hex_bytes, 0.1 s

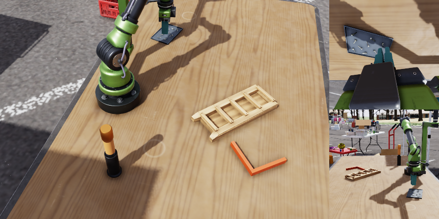R 11 832 1242, 1 100 0, -8 1 -100, 8. Camera 888, 1 74 67, 100 -1 0

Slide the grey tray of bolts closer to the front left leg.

810856831801804957E75
